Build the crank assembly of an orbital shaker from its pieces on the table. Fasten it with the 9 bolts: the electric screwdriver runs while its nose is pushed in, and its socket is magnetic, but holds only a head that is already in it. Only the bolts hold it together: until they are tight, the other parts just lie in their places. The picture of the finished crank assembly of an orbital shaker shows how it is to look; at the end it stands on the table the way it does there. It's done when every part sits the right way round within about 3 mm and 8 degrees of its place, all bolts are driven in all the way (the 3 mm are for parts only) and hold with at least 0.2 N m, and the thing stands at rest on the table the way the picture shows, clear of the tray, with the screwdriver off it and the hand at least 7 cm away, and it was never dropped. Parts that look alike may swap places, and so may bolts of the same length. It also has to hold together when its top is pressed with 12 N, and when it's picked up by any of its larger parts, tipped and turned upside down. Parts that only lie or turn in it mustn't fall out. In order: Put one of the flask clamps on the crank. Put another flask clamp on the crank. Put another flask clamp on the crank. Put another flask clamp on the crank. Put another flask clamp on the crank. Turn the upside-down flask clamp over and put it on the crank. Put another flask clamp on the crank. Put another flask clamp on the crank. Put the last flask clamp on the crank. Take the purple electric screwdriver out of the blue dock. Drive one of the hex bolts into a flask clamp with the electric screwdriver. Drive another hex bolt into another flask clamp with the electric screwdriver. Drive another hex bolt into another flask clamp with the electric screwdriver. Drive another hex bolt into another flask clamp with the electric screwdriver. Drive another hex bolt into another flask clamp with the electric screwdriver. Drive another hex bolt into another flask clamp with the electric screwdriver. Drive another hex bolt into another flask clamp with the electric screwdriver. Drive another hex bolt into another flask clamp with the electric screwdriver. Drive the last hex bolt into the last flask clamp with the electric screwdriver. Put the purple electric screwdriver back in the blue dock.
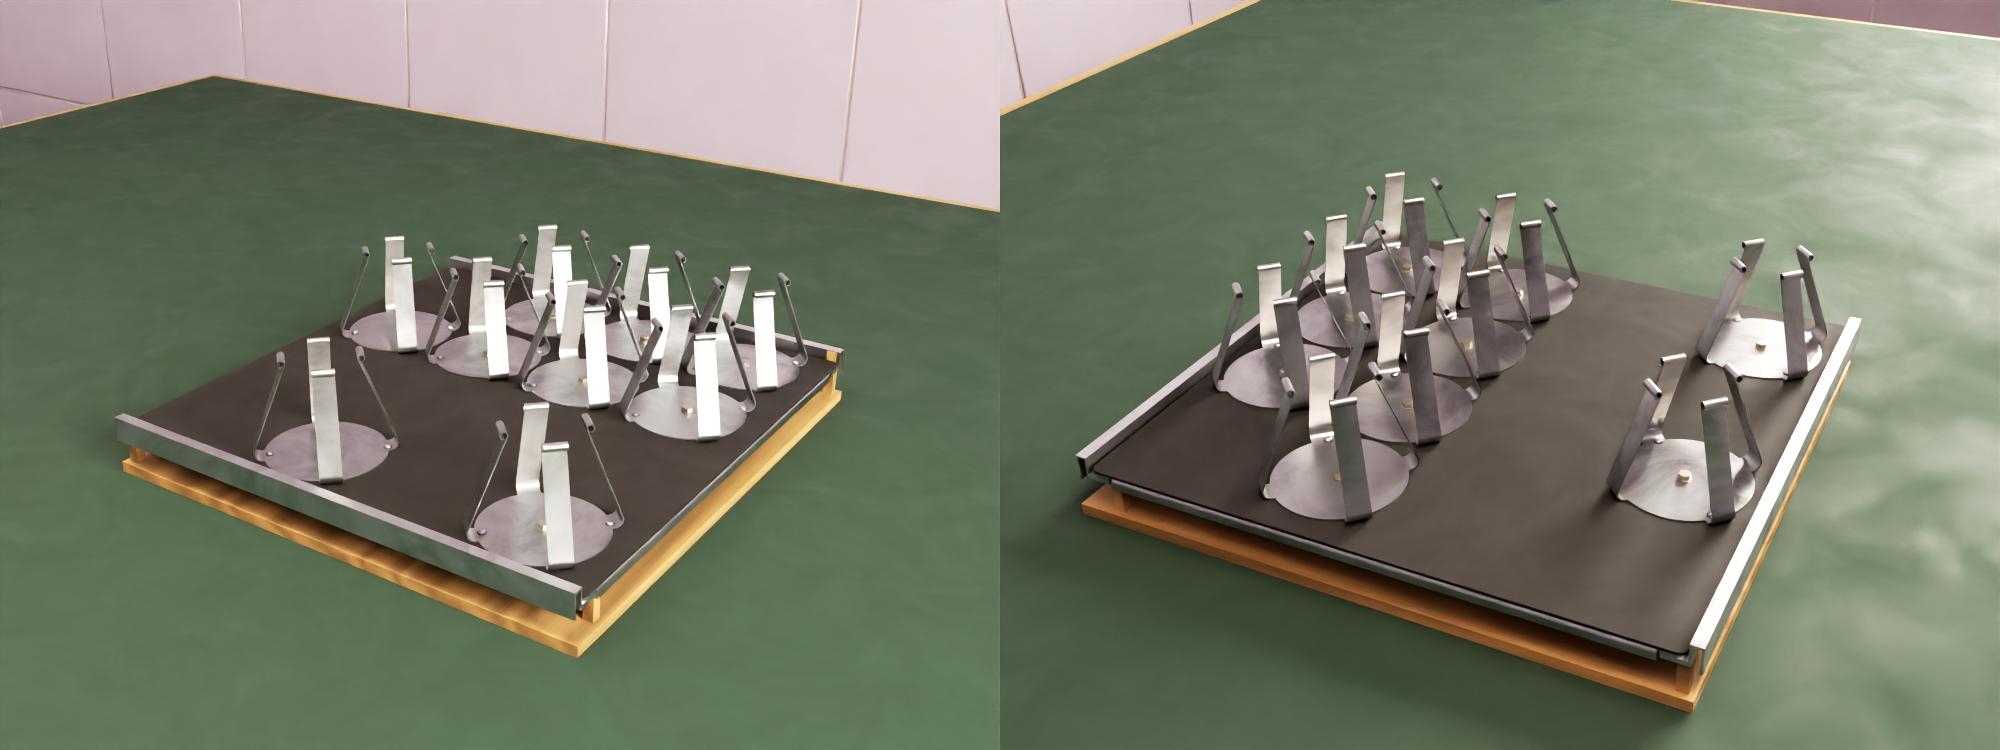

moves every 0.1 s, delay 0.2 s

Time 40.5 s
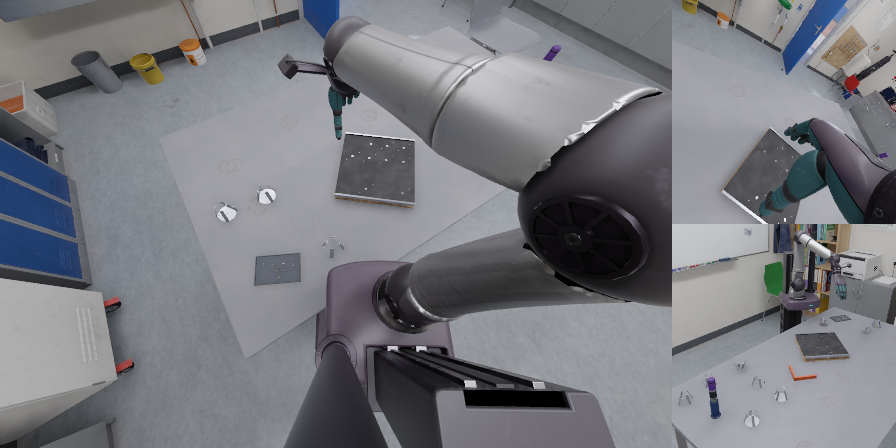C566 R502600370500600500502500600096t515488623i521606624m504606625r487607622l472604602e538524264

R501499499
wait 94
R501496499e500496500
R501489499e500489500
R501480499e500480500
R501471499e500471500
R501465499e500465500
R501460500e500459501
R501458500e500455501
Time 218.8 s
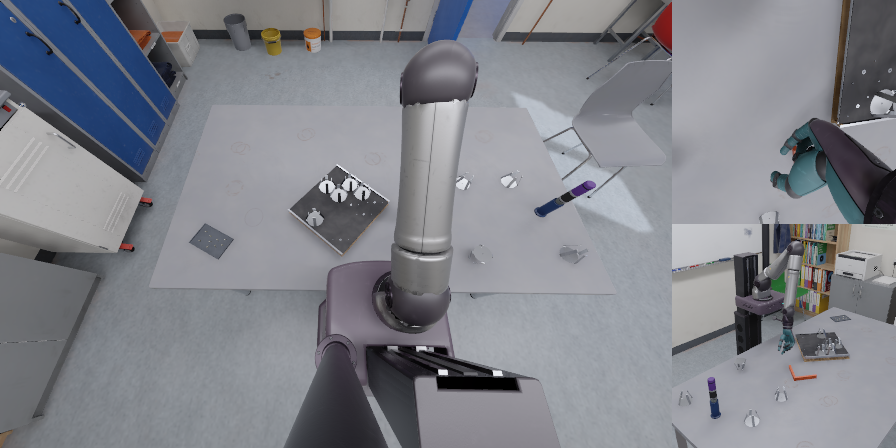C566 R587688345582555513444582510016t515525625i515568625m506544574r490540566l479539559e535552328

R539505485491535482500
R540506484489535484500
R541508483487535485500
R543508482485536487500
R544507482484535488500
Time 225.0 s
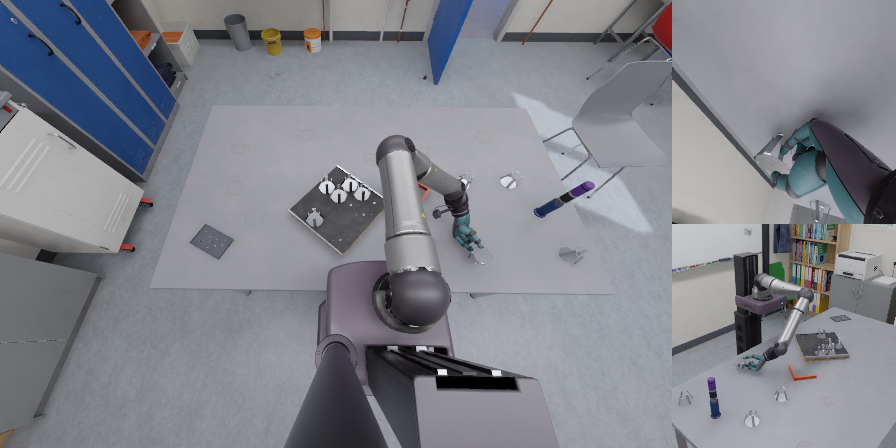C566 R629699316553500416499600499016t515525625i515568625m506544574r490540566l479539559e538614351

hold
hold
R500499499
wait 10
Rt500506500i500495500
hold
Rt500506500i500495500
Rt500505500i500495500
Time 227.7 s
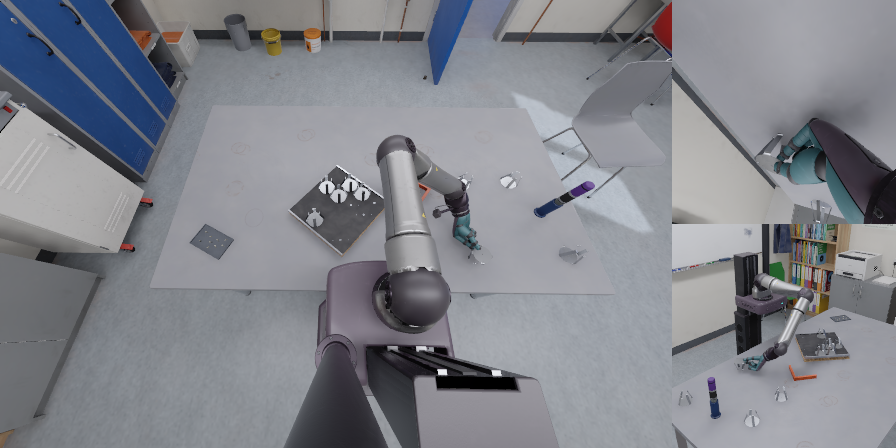C566 R629698316553500415499600499000t515540625i517553626m506544574r490540566l479539559e539614351

R498467499505499503500t501511496i500495498m501500497r500500497
R496467500512499507500i501496498m501500497r500500497l501500497
R493474500519498513500m500500497r500500497
R490484500527498518500m500500497r500500497l500500498e530416479
R488492499531497522500m500500497l500500498
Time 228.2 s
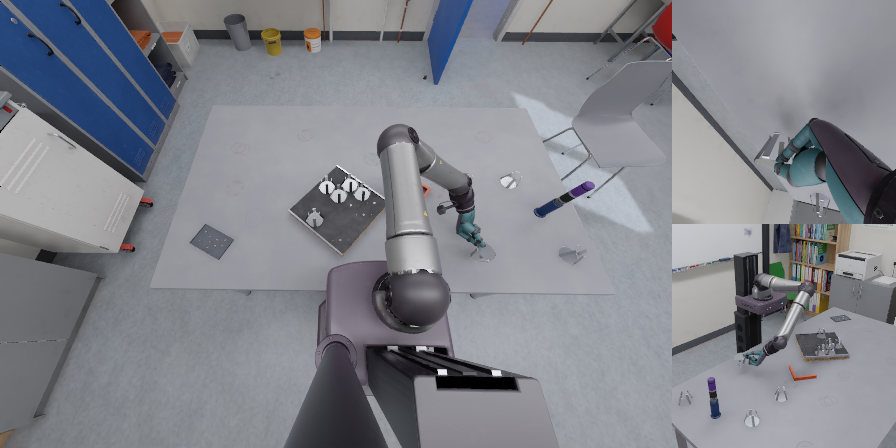C566 R629690316554506416496600504000t515539625i517550625m507544569r490540562l480539556e538603351

R487495499534497524500m500500497r500501497
R488497499535497525500t502511497m500500497l500501498
R489497498535497526500m500500497
R491498498535496526500m500501498r499501499
R491498498535496526500l500501499e583462411
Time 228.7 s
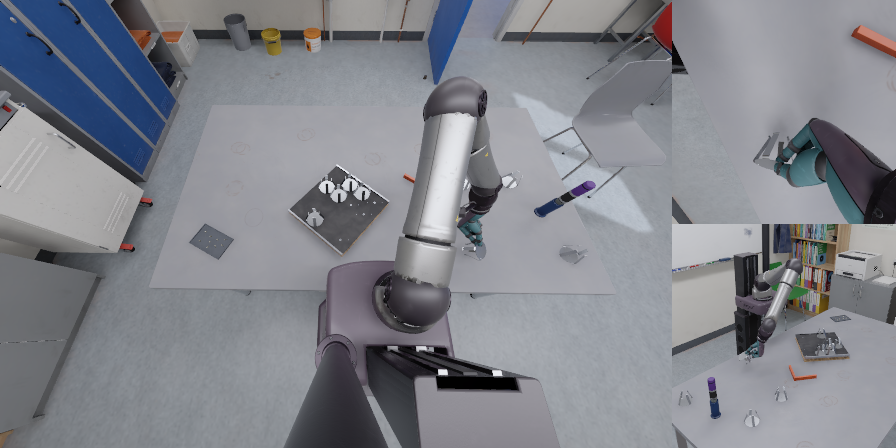C566 R624687316548554430468584543000t515539625i517550625m506544565r491540558l479539553e556568337

R491498498536497527500t502511496r499501499
R491499497535497528500r500502499
R492500497535497528500l500501499e565511423
R492502497535497528500
R492504496535497529500
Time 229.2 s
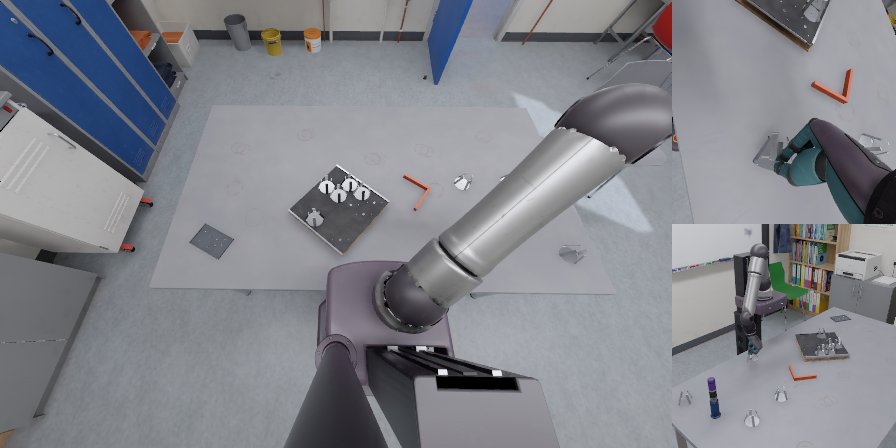C566 R618689317522592468441539571000t515540625i517550625m506545563r490542556l479541551e588552303

R492505496535497530500i500496498
R492506496534497530500
R492507496534497530500
R491509496533497531500e540576462
R491511496531497530500
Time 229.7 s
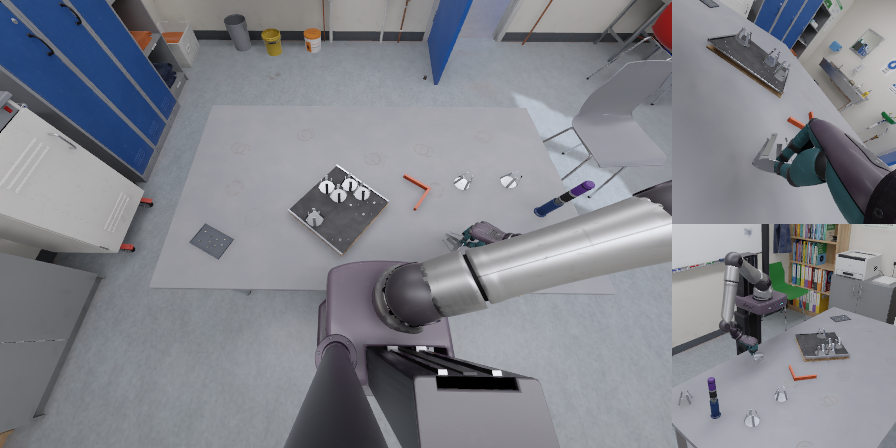C566 R614690318485598515434479572000t515540625i517550625m506545563r490543556l478542550e610566278

R490514497529496529500i501497498
R491519498523497523500
R493524499517498517500
R495524499
R497521500
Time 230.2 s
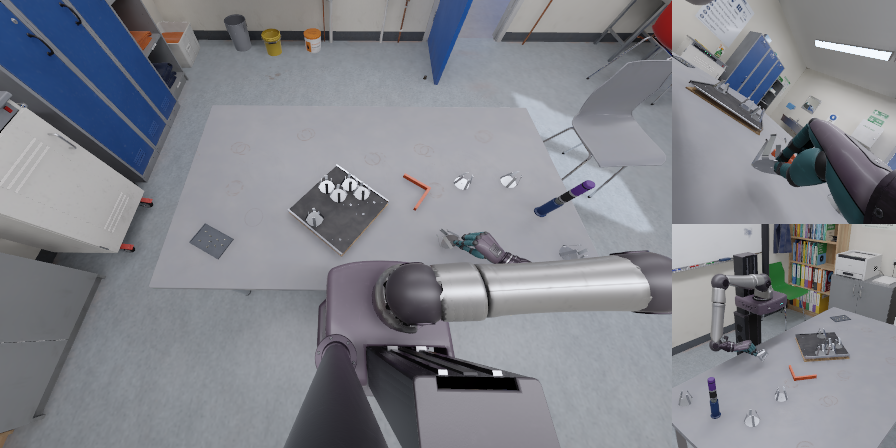C566 R609693319449570550450429550000t515540625i517550625m506545563r490543556l478542550e623596265

R498515500t503511496
R499510500
R499506500500500500500
hold
R499501500
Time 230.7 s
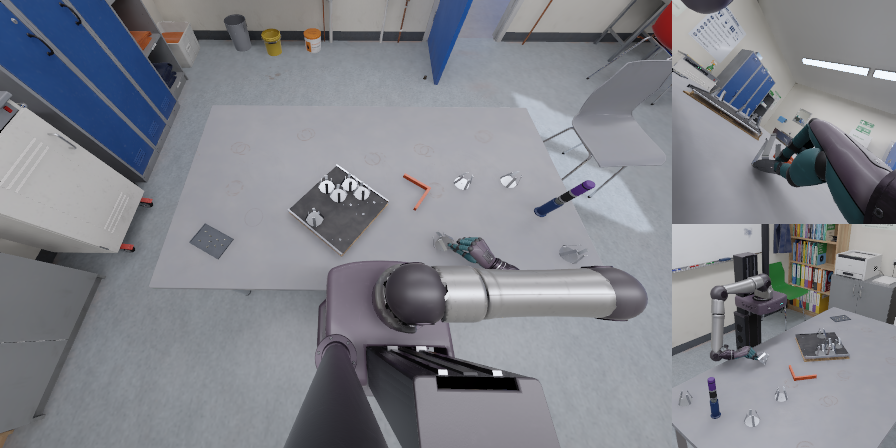C566 R608701319443562555456421543000t515540624i517550625m506545563r490543556l478542550e624610264

hold
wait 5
Rt502510497i500497499
Rt501505499i500499500
Rt500499500i500501500
R500500499499500499500t500497500i500502501
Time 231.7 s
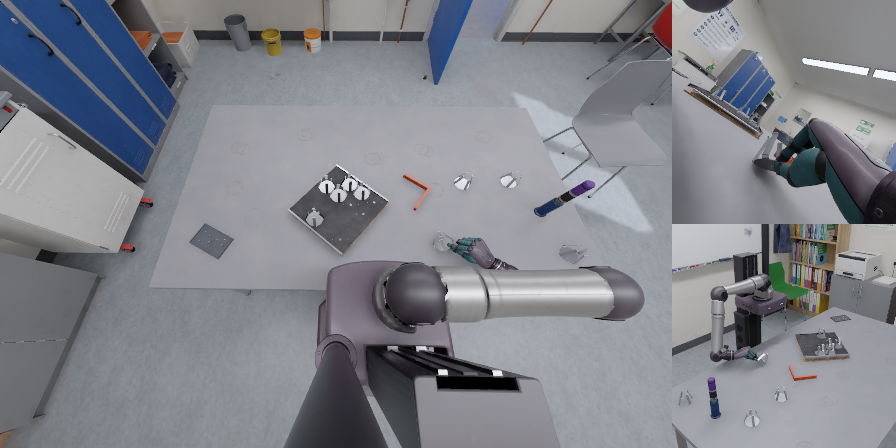C566 R608702319443562555456421543000t515540624i517550625m506545563r490543556l478542550e624611264

R501500498498500498500t500499500i500501500
R504500496497500497500t500498500i499504501
R506500493496500496500m500500501
R507500492496500495500t501490499i498519501m500499505r500500503l500498503
R508500491495500494500t500496499i498511501m500500506r500499504l500499503
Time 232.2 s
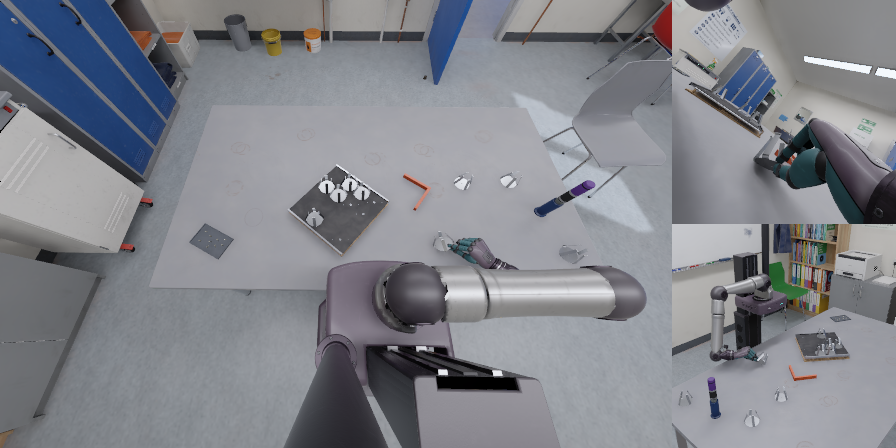C566 R609702318444564554455423545000t515537625i517550625m506545563r490543556l478542550e624610264

R508500491495500494500t500493499i499509499m500500506r500498507l501498506
R509499491495500494500t500498500i500500499m500500502l500500504
R510496491495500495500t500495500i500504499m500500502r500500503l500499502
R511493490t500499501i500503500m500500502r500500502l500500502
R510490490498500498500t500496500i499507500r500500502
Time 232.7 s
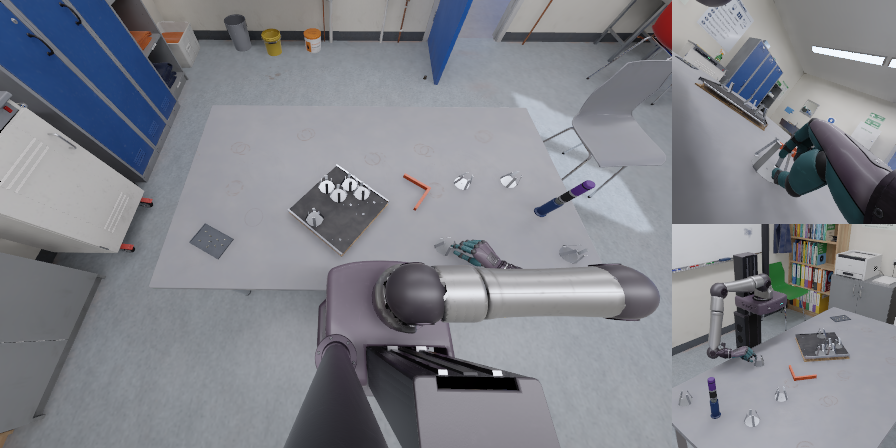C566 R612702315449571549449429549009t515529624i515562626m506545570r490541562l479540556e624605264

R508490491m500500502r500499503
R504492494l500500502
Rm500500501
R500498499m500499501
hold
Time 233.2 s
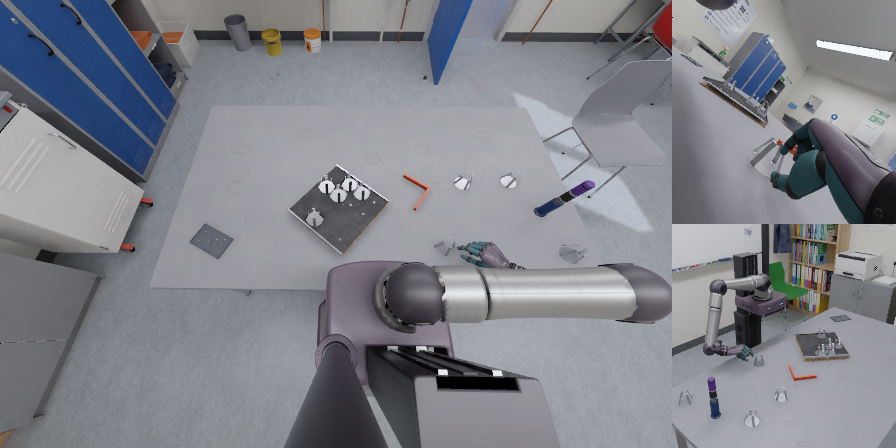C566 R616699311452574547447433552017t515525624i515569626m507545572r490540566l478540558e624601263

Rm500499501
hold
Rm500500501
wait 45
R499497499
R499491500499499499500
R498483501499497497500t500495500i500504500e497480507
R495477504498493492500
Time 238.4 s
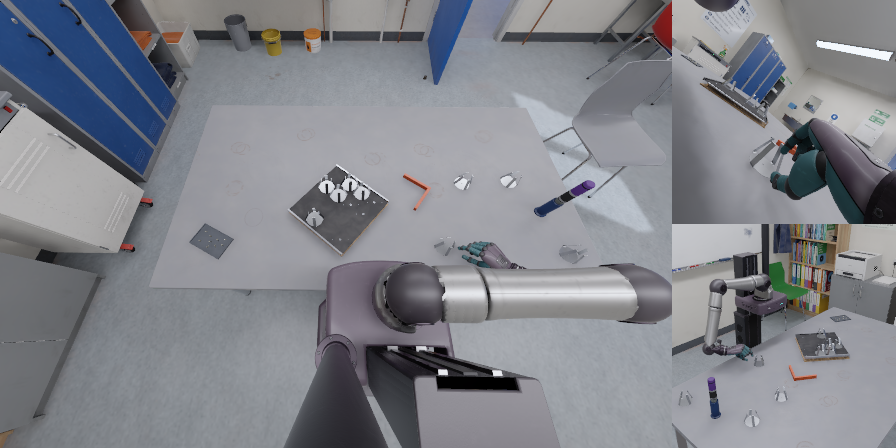C566 R617699311452574547447433552017t515524624i515569626m507544574r490540566l478540559e624600262

R491477507497488486500t500490500i500510500
R486482511495482479500t500491500i500509500
R482487515495477473500t500492500i500509500e482449524
R480491516497474469500t500492500i500508500e481451512
R479492516499473467500t500493500i500507500e481456498
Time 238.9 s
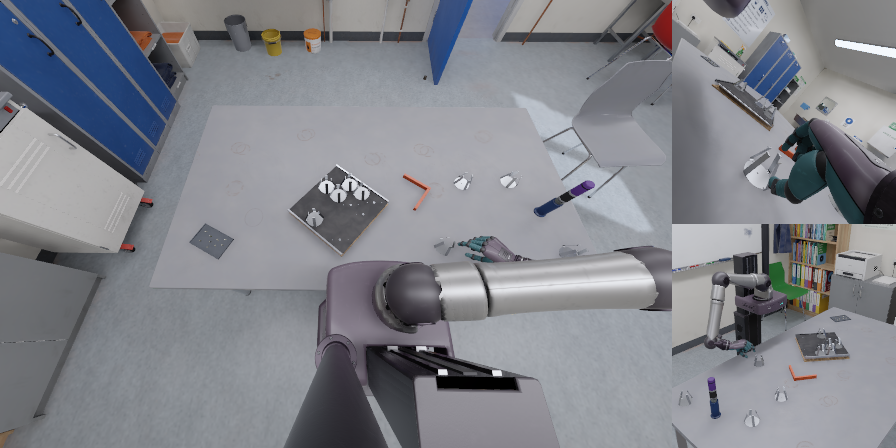C566 R615692312457581539433442547030t515516624i515578626m507544574r490540566l478540559e621588268

R479493515502473467500e483461490
R480496513504474469500e485469486
R483501511506477472500e491481485
R487509509506482479500e498495485
R492517506504488486500e506510487
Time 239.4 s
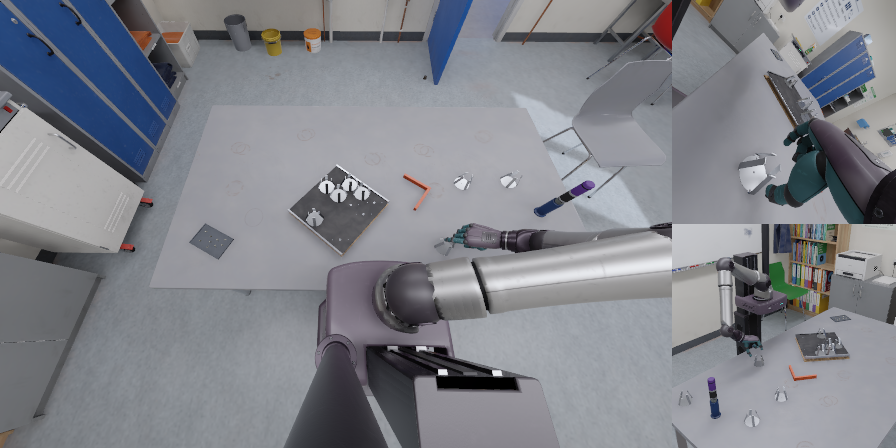C566 R608690318485595527403480517044t515507624i515587626m507544574r490540566l478540559e614570269

R495522503e511520489
R498522501
R499516500e509518493
hold
hold
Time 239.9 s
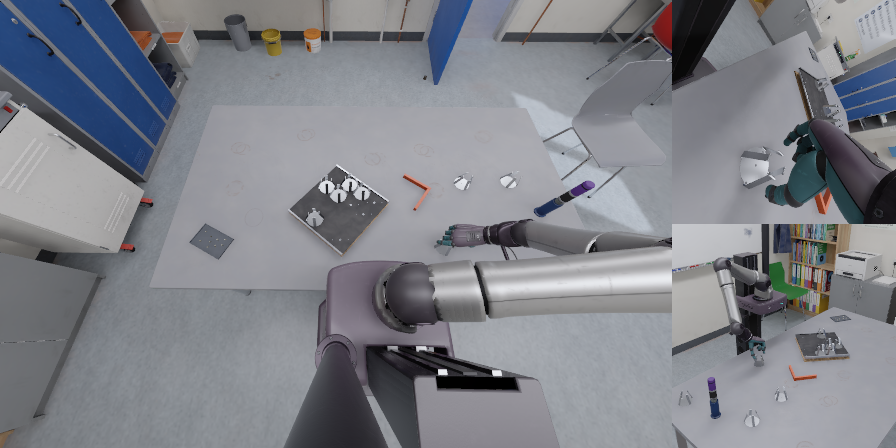C566 R605697321499595530400500500044t515507624i515587626m507544574r490540566l478540559e616573264

hold
hold
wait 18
Rt500509500i500494500
Rt500514500i500489500
Ri500489500
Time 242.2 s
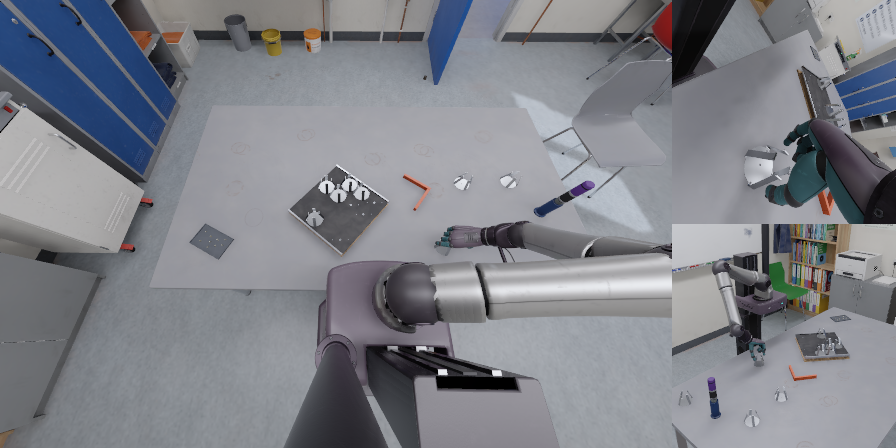C566 R605699321500595530400500500044t515507624i515587626m507544574r490540566l478540559e617576263

Rt500510500i500489500
Rt501500500i500497500
R499500500t501504499i501494499m500500498r500500498l501500499
Rt501508498i501490498m500500497r500500497l501500497
Rt500510498i501490498
R500498499t500511498i501488498m500500497r500500497
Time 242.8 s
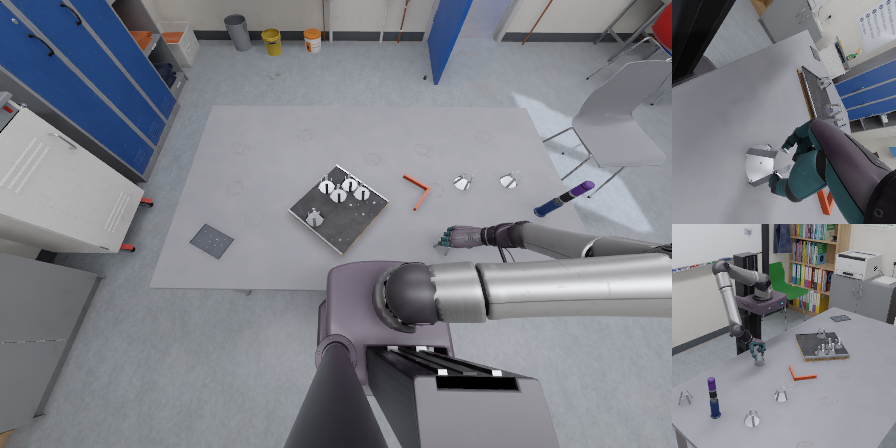C566 R605699321500595530400500500025t515519624i515574625m507544573r490540565l479540559e617576263

R500493499m500500497r500500497l500500498
R500484500m500500497l500500498
R498471501t501511498m500500497r500500497l500501498
R494461503m500500497r500500497l501501498
R484461510m500500497l500501498
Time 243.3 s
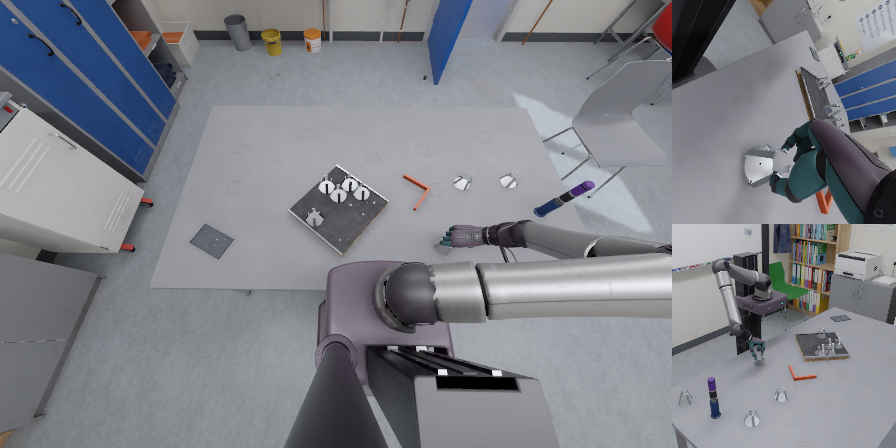C566 R605696321500595530400500500023t515520624i515573625m507544569r490540561l479540555e616575262

R474467519m500500497r500501497l500501498
R461477528500499500500m500500497l500500498
R453484534l500501498
R447489537m500501498r499501499
R445490538501499500500
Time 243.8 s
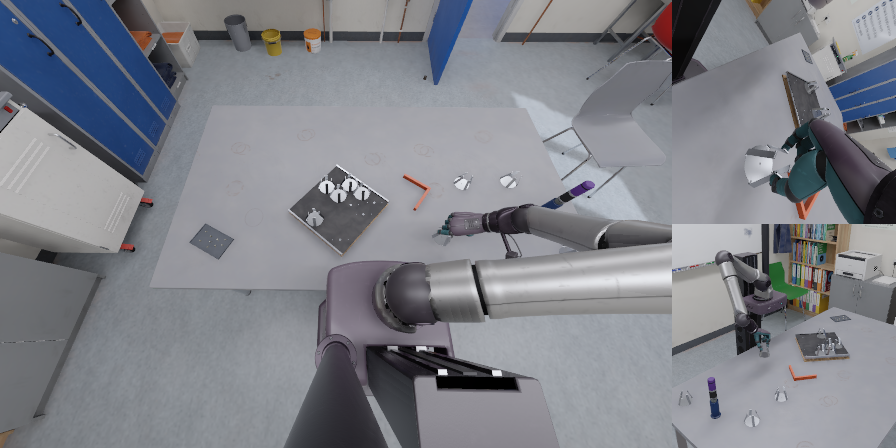C566 R597683327500595530400500499023t515521624i515573625m507544564r491541557l479541552e610564263

R443491537501498500500r499502499
R443492535
R441493532e489496536
R441493531500499501500
R439493528
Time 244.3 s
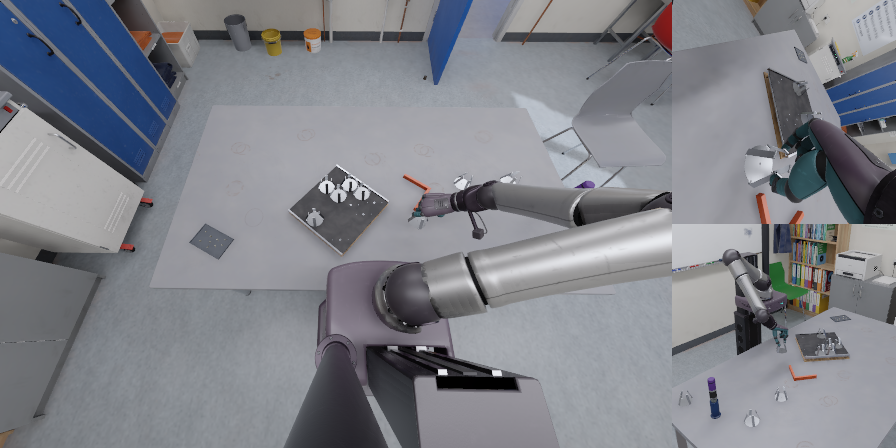C566 R575680342499595530400500497023t515521624i515573625m507545563r490543556l478542551e607561275

R438492527
R436491525501499500500
R435491524501499500500
R433492522501498500500
R433493520
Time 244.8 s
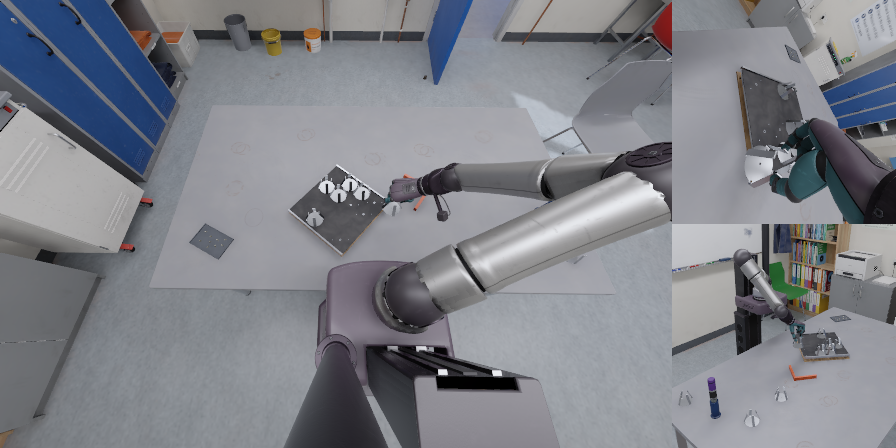C566 R550677354499595530400500496023t515521624i515573625m507545563r490543556l478542551e602559290

R433493519e470497541
R435495517
R445503514501499501500
R458514510
R475527506
